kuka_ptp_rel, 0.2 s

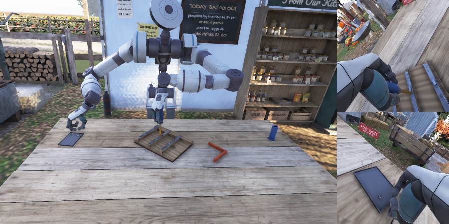R joints -7 54 11 120 12 -87 94, 452 -603 25, 6 -3 -100, 29 -96 4, 0, tips 24 46 133, 27 71 135, 8 55 93. L joints 96 30 -92 125 41 -88 67, 557 -43 168, -2 22 -98, -90 41 11, 22, tips 22 -31 153, 34 -74 154, 9 -72 154. Torso joints 488. Base. Camera 1658 -118 750, -90 10 -43, 9 100 5

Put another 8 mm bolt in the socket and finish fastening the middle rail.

R: PTP_REL {A1 1.33, A2 0.54, A3 -1.73, A4 -0.93, A5 0.00, A6 0.88, A7 -0.03}
L: GRIP(6.4)
